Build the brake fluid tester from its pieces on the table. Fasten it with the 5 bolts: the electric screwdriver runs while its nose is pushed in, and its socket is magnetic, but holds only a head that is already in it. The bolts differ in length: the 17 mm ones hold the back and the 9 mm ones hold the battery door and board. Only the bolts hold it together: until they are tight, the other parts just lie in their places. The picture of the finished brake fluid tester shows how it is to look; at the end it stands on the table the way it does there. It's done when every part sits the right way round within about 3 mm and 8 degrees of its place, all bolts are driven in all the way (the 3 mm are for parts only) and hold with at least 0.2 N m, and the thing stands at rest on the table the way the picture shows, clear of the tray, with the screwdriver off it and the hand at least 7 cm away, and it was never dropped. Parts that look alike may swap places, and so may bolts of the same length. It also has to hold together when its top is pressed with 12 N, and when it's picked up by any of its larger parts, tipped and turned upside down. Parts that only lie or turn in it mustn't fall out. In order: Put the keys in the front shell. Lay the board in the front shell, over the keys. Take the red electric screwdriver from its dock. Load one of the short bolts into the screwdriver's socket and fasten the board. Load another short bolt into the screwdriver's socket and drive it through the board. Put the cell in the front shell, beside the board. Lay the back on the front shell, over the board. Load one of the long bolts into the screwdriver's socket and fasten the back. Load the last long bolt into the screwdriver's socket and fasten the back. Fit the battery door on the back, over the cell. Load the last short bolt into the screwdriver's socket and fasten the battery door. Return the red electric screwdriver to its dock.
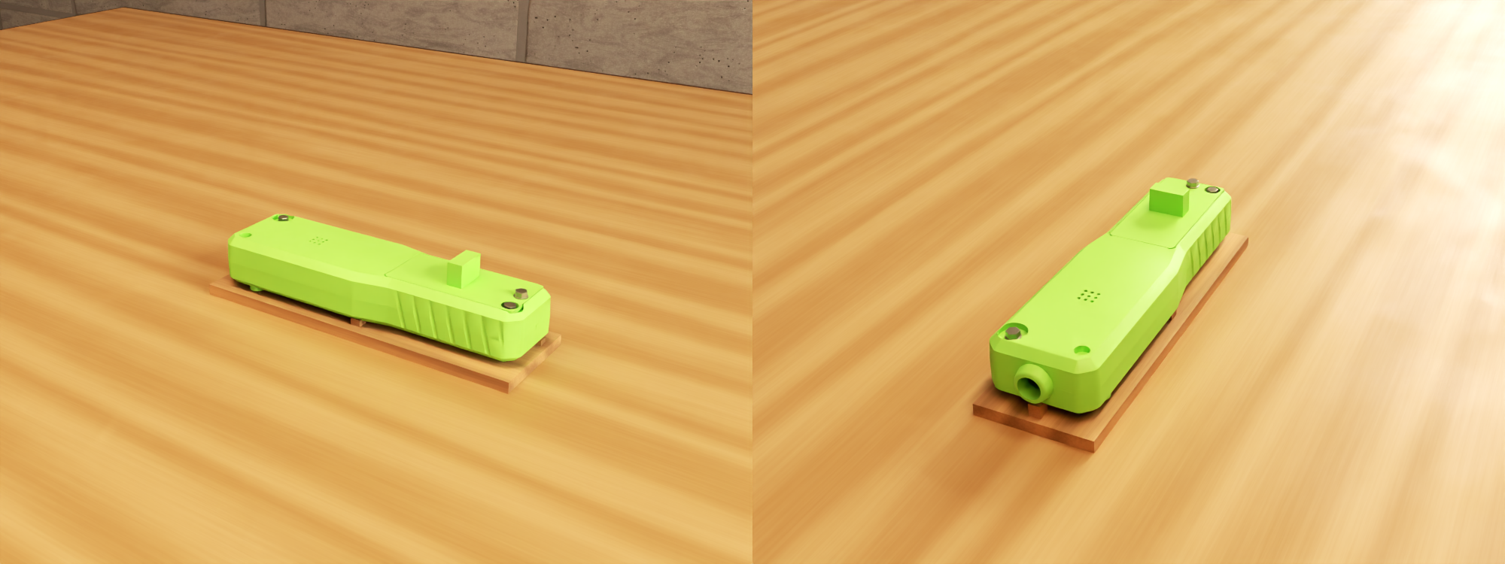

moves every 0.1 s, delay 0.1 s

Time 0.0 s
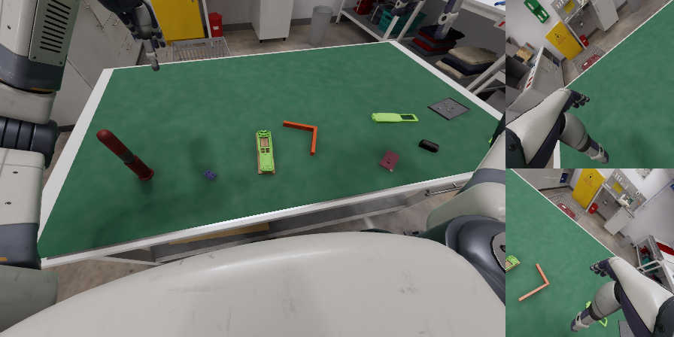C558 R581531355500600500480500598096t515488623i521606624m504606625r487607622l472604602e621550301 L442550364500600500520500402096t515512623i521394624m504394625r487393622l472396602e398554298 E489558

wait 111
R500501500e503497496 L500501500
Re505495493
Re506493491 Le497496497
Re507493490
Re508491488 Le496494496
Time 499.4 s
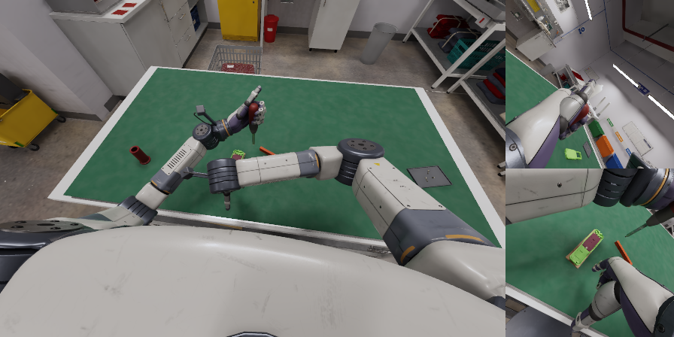C560 R482639306496596473514528595072t515487623i515606624m507544574r490540566l478539560e561588305 L514593353593479469470511405000t565404579i521462579m505466573r489472563l472459574e413621280 E509560

B499537500
B500531500
B500523500
B499516500
B500510500
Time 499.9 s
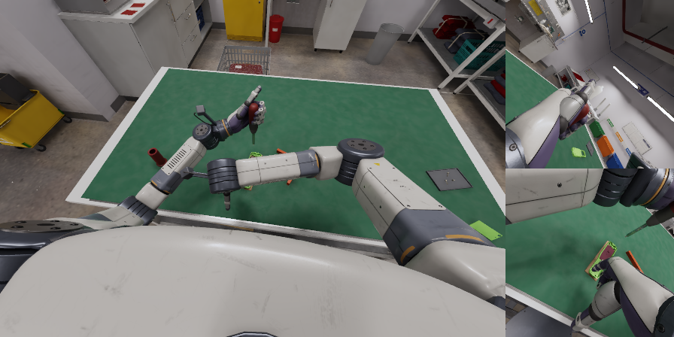C560 R482639305496596473514528595072t515487623i515606624m507544574r490540566l478539560e563588305 L514593353593479469470511405000t565404579i521462579m505466573r489472563l472459574e415621279 E509560

hold
hold
hold
hold
hold
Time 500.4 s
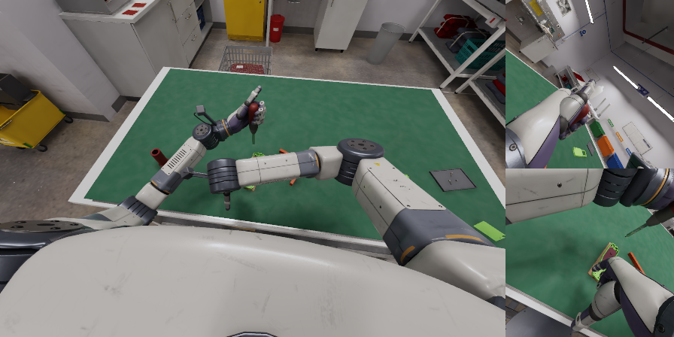C560 R482639306496596473514528595072t515487623i515606624m507544574r490540566l478539560e563588305 L514593353593479469470511405000t565404579i521462579m505466573r489472563l472459574e415621279 E509560

hold
hold
hold
hold
hold
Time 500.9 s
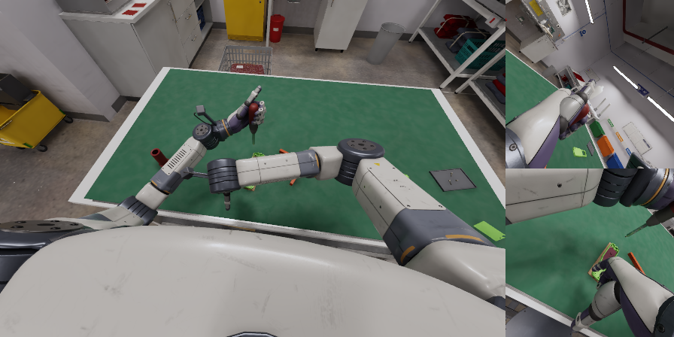C560 R482639306496596473514528595072t515487623i515606624m507544574r490540566l478539560e563588305 L514593353593479469470511405000t565404579i521462579m505466573r489472563l472459574e415621279 E509560

hold
hold
hold
hold
hold
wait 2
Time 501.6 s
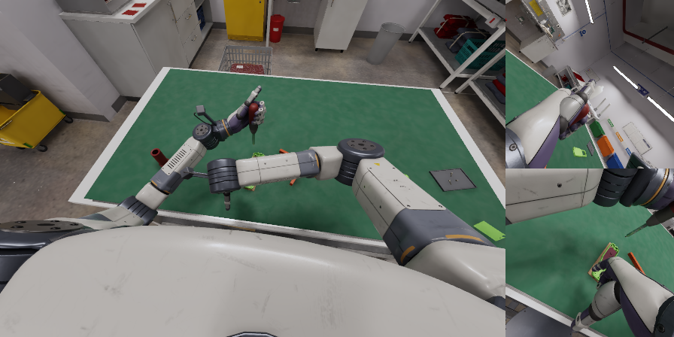C560 R482639306496596473514528595072t515487623i515606624m507544574r490540566l478539560e563588305 L514593353593479469470511405000t565404579i521462579m505466573r489472563l472459574e415621279 E509560

hold
hold
hold
hold
hold
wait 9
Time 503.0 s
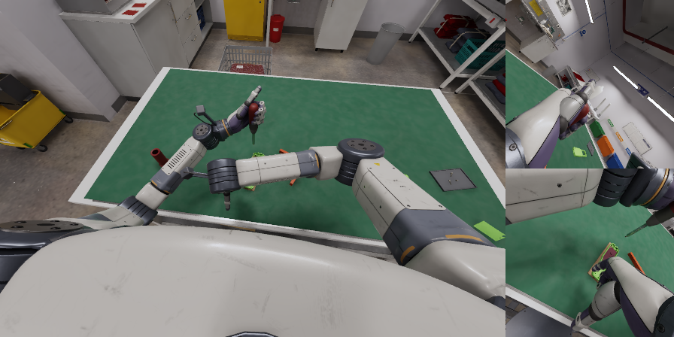C560 R482639306496596473514528595072t515487623i515606624m507544574r490540566l478539560e563588305 L514593353593479469470511405000t565404579i521462579m505466573r489472563l472459574e415621279 E509560

hold
hold
hold
hold
hold
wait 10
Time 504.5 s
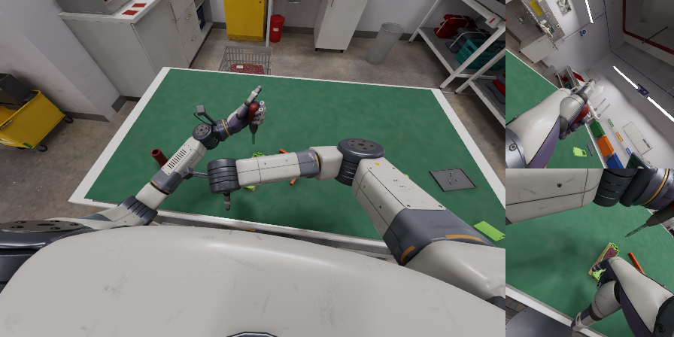C560 R482639306496596473514528595072t515487623i515606624m507544574r490540566l478539560e563588305 L514593353593479469470511405000t565404579i521462579m505466573r489472563l472459574e415621279 E509560

hold
hold
hold
hold
hold
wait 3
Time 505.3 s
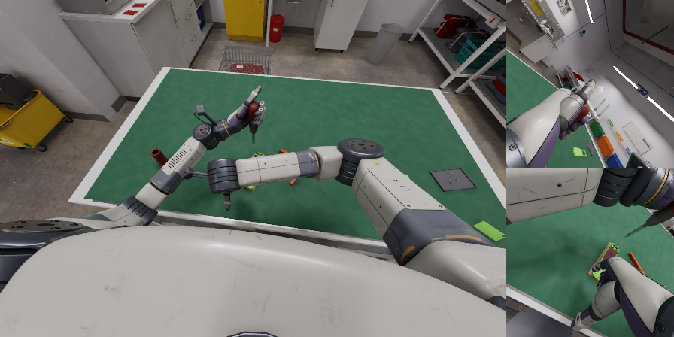C560 R482639306496596473514528595072t515487623i515606624m507544574r490540566l478539560e563588305 L514593353593479469470511405000t565404579i521462579m505466573r489472563l472459574e415621279 E509560

hold
hold
hold
hold
hold
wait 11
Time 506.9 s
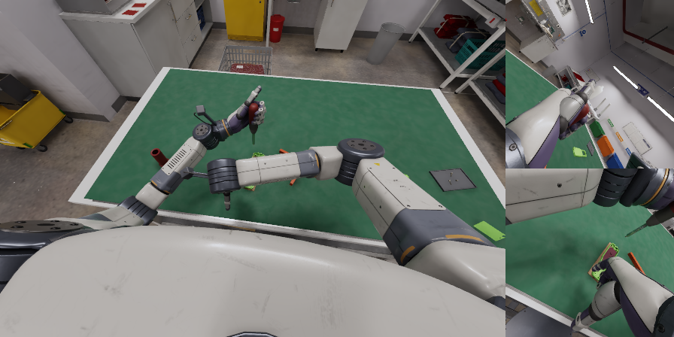C560 R482639306496596473514528595072t515487623i515606624m507544574r490540566l478539560e563588305 L514593353593479469470511405000t565404579i521462579m505466573r489472563l472459574e415621279 E509560

hold
hold
hold
hold
hold
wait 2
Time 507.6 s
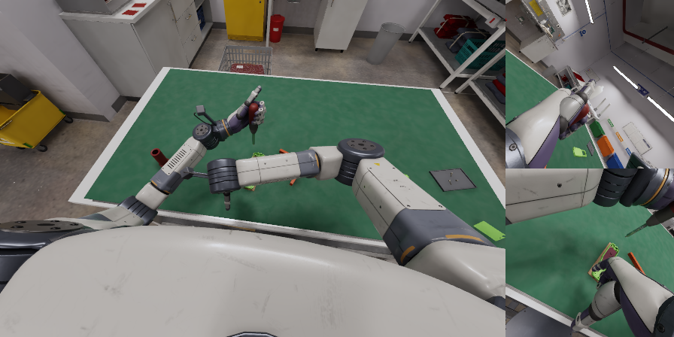C560 R482639306496596473514528595072t515487623i515606624m507544574r490540566l478539560e563588305 L514593353593479469470511405000t565404579i521462579m505466573r489472563l472459574e415621279 E509560

hold
hold
hold
hold
hold
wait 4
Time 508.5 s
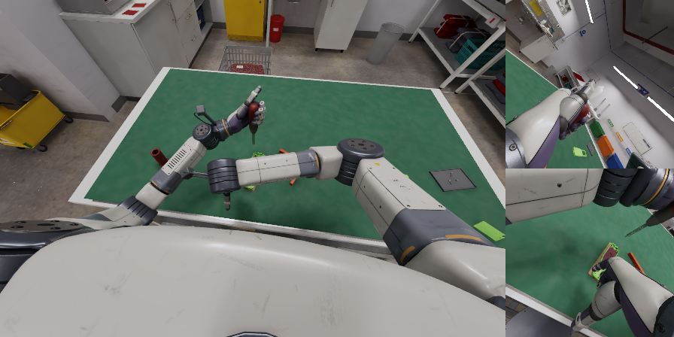C560 R482639306496596473514528595072t515487623i515606624m507544574r490540566l478539560e563588305 L514593353593479469470511405000t565404579i521462579m505466573r489472563l472459574e415621279 E509560

hold
hold
hold
hold
hold
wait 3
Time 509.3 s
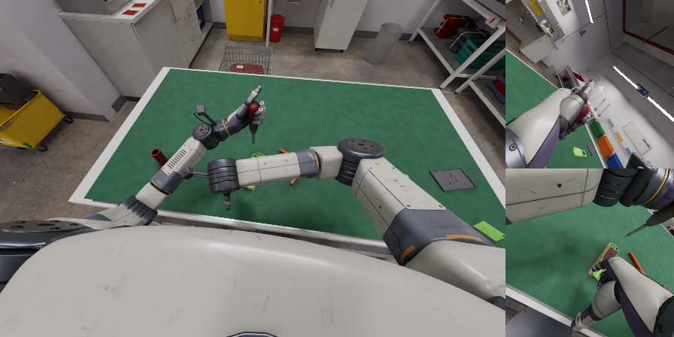C560 R482639306496596473514528595072t515487623i515606624m507544574r490540566l478539560e563588305 L514593353593479469470511405000t565404579i521462579m505466573r489472563l472459574e415621279 E509560

hold
hold
hold
hold
hold
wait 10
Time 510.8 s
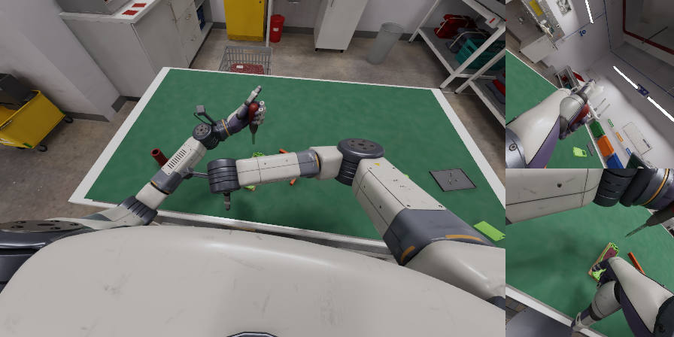C560 R482639306496596473514528595072t515487623i515606624m507544574r490540566l478539560e563588305 L514593353593479469470511405000t565404579i521462579m505466573r489472563l472459574e415621279 E509560

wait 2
R500501500 L500501500
R501504502 L501504500
R503509504 L501509500
R505516506 L502515500
R506522508 L502520500
R507525508500499500500 L503524499
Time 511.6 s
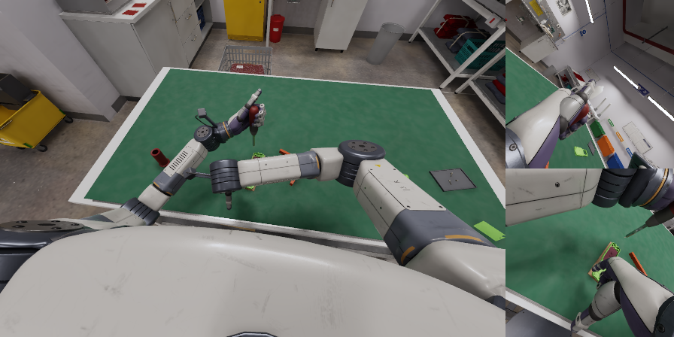C560 R483642307496596473514528595072t515487623i515606624m507544574r490540566l478539560e564589304 L514596353593479469470511405000t565404579i521462579m505466573r489472563l472459574e417623278 E509560

R506524507 L502524499500499501500
R504521505 L501521500
R502518504 L501518500
R501514501e500503498 L500514500
R500511501 L500510500
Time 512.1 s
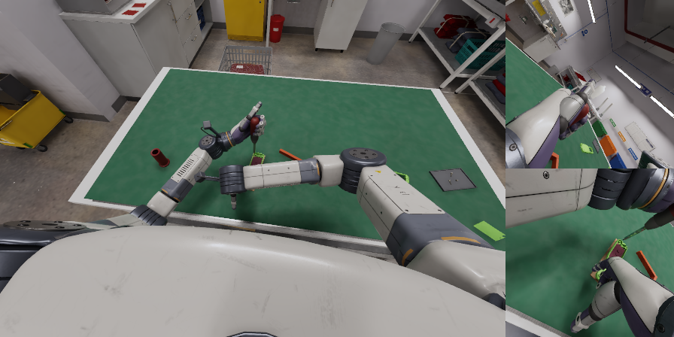C560 R485655310497596472513528595072t515487623i515606624m507544574r490540566l478539560e567593301 L515609353593479469471511405000t565404579i521462579m505466573r489472563l472459574e423626273 E509560

R500508501 L500506500
R500505500 L501503500
L500501499
L500500499
R500500499
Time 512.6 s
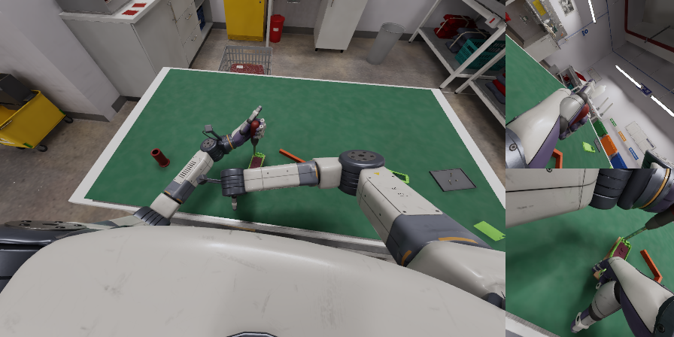C560 R485658311496596473513528595072t515487623i515606624m507544574r490540566l478539560e567594301 L515611353593480470471511405000t565404579i521462579m505466573r489472563l472459574e424627273 E509560

hold
hold
hold
hold
hold
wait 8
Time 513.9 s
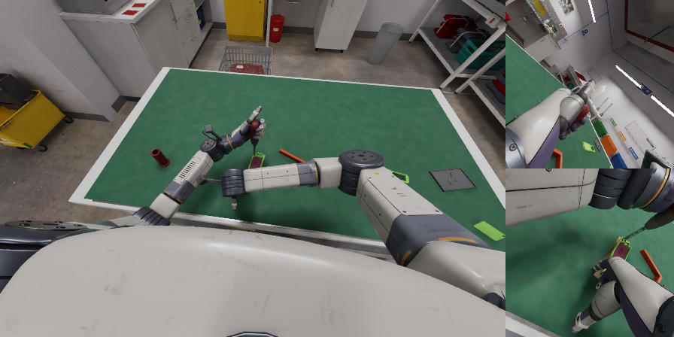C560 R485658310496596473513528595072t515487623i515606624m507544574r490540566l478539560e567594301 L515611353593480470471511405000t565404579i521462579m505466573r489472563l472459574e424627273 E509560

hold
hold
hold
hold
hold
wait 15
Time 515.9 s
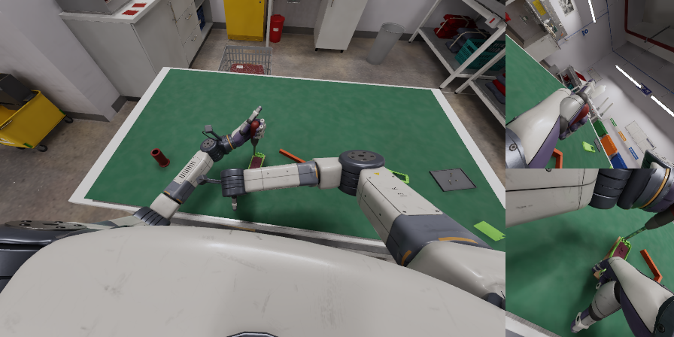C560 R485658310496596473513528595072t515487623i515606624m507544574r490540566l478539560e567594301 L515611353593480470471511405000t565404579i521462579m505466573r489472563l472459574e424627273 E509560

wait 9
L500500500
L500502500
L500503500
L500503500
L500502500
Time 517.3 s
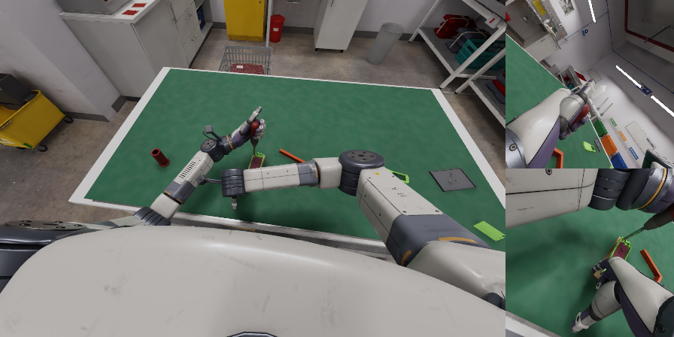C560 R485658310496596473513528595072t515487623i515606624m507544574r490540566l478539560e567594301 L515612353593480470471511405000t565404579i521462579m505466573r489472563l472459574e424627273 E509560

hold
L500501499
L500502499
hold
L499501500
